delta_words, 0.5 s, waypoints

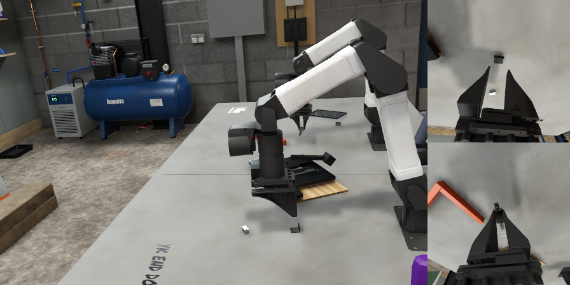R 289 479 1509, -4 100 0, 95 3 -31, 16. L 143 481 880, 1 100 -2, -11 -2 -99, 35. Camera 540, -3 32 95, 100 10 0

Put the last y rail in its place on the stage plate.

R left 64 up 21 near 137 tipnear 1 cw 32 tipright 1 close 3 L right 0
